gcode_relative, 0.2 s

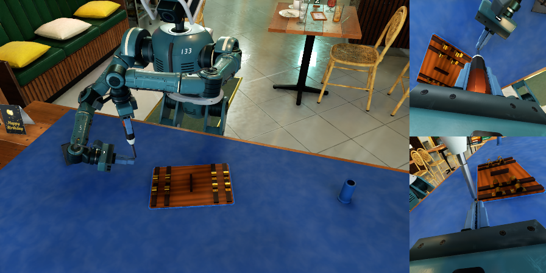R 491 -54 826, -41 85 -32, 90 43 -1, 2. L 482 -37 990, 0 -1 -100, -74 -67 0, 31. Base. Camera 1201 518 1663, -72 -26 -64, -32 95 -3

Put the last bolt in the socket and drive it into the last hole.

T1 G91 G1 X-3.2 Y3.6 Z1.0 A0.0 B0.0 C0.0 S0.3
T2 G91 G1 X0.0 Y0.0 Z0.0 A0.0 B0.0 C0.0 S0.0
